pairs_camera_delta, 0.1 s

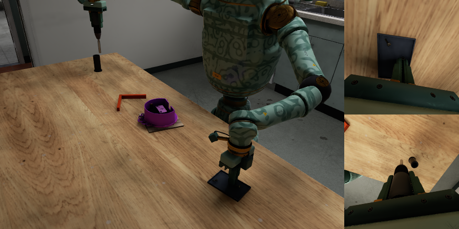R -398 -476 1479, -2 86 51, -94 -19 28, 37. L 194 209 891, -2 86 51, 74 -33 58, 3. Base. Camera 649, 2 -86 -52

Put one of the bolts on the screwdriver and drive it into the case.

R: position x=+0 y=-1 z=-1 grip=-10 | L: position x=+0 y=+1 z=+1 rotation rx=-0.1 ry=+0.0 rz=+0.1 grip=-3 | base forward=+0 left=+0 turn_left=+0.0
